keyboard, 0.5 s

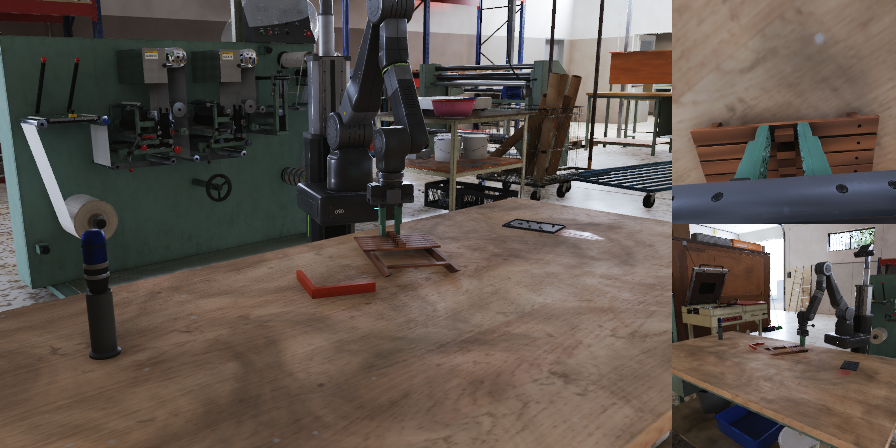R 133 381 1550, 0 100 0, 99 0 17, 27. Base. Camera 420, 0 23 97, 100 1 0

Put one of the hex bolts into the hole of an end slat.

> d36 r43 w15 q11
